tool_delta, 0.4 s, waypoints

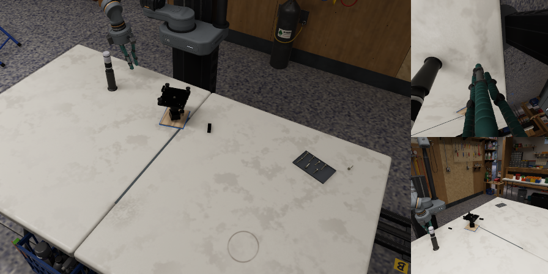R -322 1016 1507, 20 98 -1, 6 0 100, 23. Base. Camera 1098, 3 71 71, 100 -4 0

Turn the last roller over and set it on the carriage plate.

R421413436502449523477 B500500500
